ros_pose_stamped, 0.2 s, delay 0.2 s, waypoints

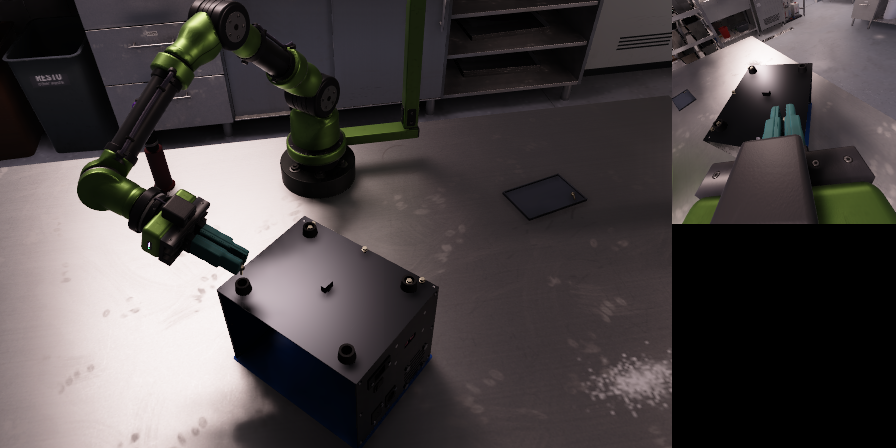R 474 -154 1004, 47 81 -36, 87 -50 0, 8. Camera 1039 -63 1587, -72 7 -69, 13 99 -4
pose: {position: {x: 0.4736, y: -0.1542, z: 1.0036}, orientation: {x: -0.713, y: -0.413, z: -0.490, w: 0.282}}
gripper: {position: 0.0083}

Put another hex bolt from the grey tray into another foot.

pose: {position: {x: 0.4744, y: -0.1548, z: 0.9976}, orientation: {x: -0.713, y: -0.413, z: -0.492, w: 0.280}}
gripper: {position: 0.0000}
